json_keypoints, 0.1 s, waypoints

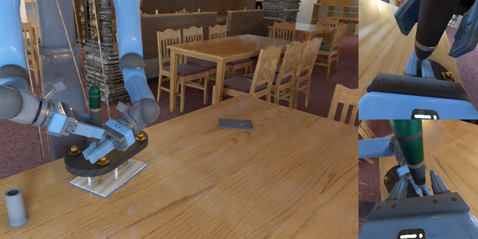R 526 -113 218, 9 89 -45, 99 -14 -8, 60. L 526 -131 137, 19 -92 -35, -97 -24 10, 14. Base. Camera 1292 -403 573, -74 55 -38, 58 81 3
{"right": {"points": [514.3, -220.1, 271.3, 486.4, -107.6, 220.7, 564.9, -118.9, 214.7]}, "left": {"points": [503.1, -20.7, 178.4, 509.5, -134.9, 138.3, 542.2, -126.9, 135.0]}, "base": [0.0, 0.0, 0.000]}

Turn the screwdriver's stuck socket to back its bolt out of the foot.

{"right": {"points": [515.0, -219.9, 270.9, 487.1, -107.4, 220.3, 565.6, -118.8, 214.2]}, "left": {"points": [496.9, -19.9, 179.4, 517.2, -131.2, 138.3, 536.2, -125.3, 136.4]}, "base": [-0.1, 0.2, 0.001]}
